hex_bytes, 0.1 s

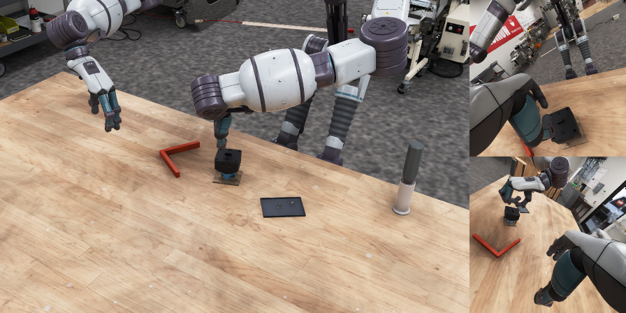R -348 764 1323, 0 100 -1, 62 -1 -79, 90, tips 21 3 154, 30 115 155, 6 112 155. L -12 818 1296, 3 99 10, -4 10 -99, 6, tips 24 -39 133, 26 -77 136, 9 -54 93. Base. Camera 1699, 1 56 83, 100 -3 0

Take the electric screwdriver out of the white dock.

8008008008008008000007FF7D37F48078247F680C83C7FC800800800800800800F24800800800800800800800800800800800800
